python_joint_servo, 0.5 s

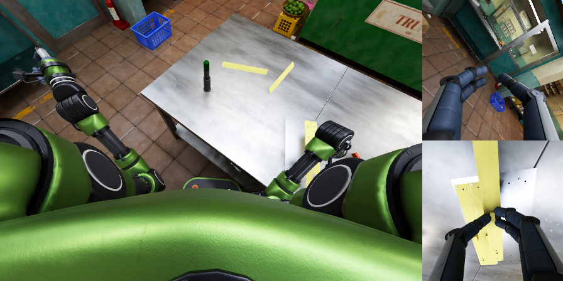R joints 36 -10 138 -36 -104 -133, 285 -444 823, 0 0 -100, 16 99 0, 5, tips 0 -11 145, 12 11 147, -12 10 147. L joints 40 2 136 11 -28 129, 467 597 1111, 48 86 -17, 63 -20 75, 19, tips 0 19 145, 12 -18 147, -12 -18 147. Torso joints 500. Base. Camera 87 4 1480, 36 2 -93, 6 -100 0
right.servo_j([0.622, -0.178, 2.409, -0.632, -1.816, -2.325])
right.gripper.move(0.005)
right.move_thumb(0.000, -0.011, 0.145)
right.move_index(0.012, 0.011, 0.147)
right.move_middle(-0.012, 0.010, 0.147)
left.servo_j([0.699, 0.034, 2.376, 0.189, -0.491, 2.255])
left.gripper.move(0.019)
left.move_thumb(0.000, 0.019, 0.145)
left.move_index(0.012, -0.018, 0.147)
left.move_middle(-0.012, -0.018, 0.147)
torso.move(0.500)
base.move(0.000, 0.000, 0.000)

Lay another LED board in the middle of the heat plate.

right.servo_j([0.518, -0.061, 2.251, -0.660, -1.824, -2.238])
right.gripper.move(0.000)
right.move_thumb(0.000, -0.009, 0.145)
right.move_index(0.012, 0.009, 0.147)
right.move_middle(-0.012, 0.009, 0.146)
left.servo_j([0.700, 0.033, 2.377, 0.190, -0.491, 2.255])
left.move_thumb(0.000, 0.018, 0.145)
left.move_index(0.012, -0.017, 0.147)
